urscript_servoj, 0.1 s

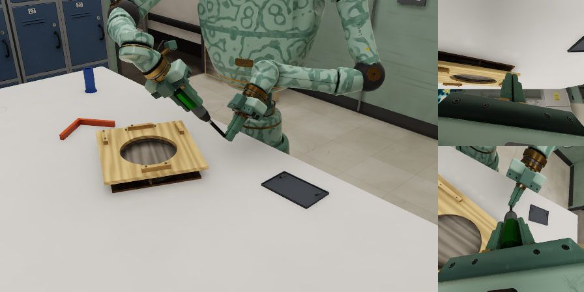R joints 69 16 -70 65 137 -109 71, 461 -24 958, -45 45 -77, -2 86 51, 30. L joints 17 29 -62 118 13 -76 56, 384 49 845, 64 -29 -71, 54 82 16, 2. Torso joints 381. Base. Camera 1433 482 1402, -81 -36 -46, -40 91 0
servoj([1.2019, 0.2836, -1.2284, 1.1427, 2.3901, -1.9026, 1.2418]) # right
rq_move(185) # right
servoj([0.2984, 0.5048, -1.0860, 2.0634, 0.2329, -1.3317, 0.9842]) # left
rq_move(251) # left
set_torso([0.381])
set_base([0.000, 0.000, 0.0000])

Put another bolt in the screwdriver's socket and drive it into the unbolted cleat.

servoj([1.2024, 0.2848, -1.2276, 1.1414, 2.3958, -1.9039, 1.2411]) # right
rq_move(219) # right
servoj([0.2992, 0.5033, -1.0860, 2.0661, 0.2238, -1.3266, 0.9850]) # left
rq_move(255) # left
